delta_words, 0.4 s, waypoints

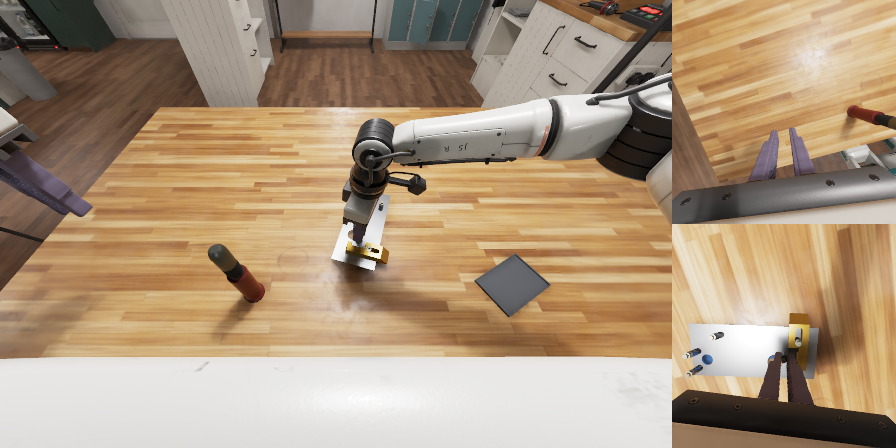R 58 472 299, -1 100 0, -39 0 -92, 11. L -442 289 239, 0 100 0, 99 0 -14, 20. Base. Head 0 55. Camera 522, 0 82 57, 100 0 0

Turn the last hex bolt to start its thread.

R down 3 cw 46 close 4 L right 0 B500500500
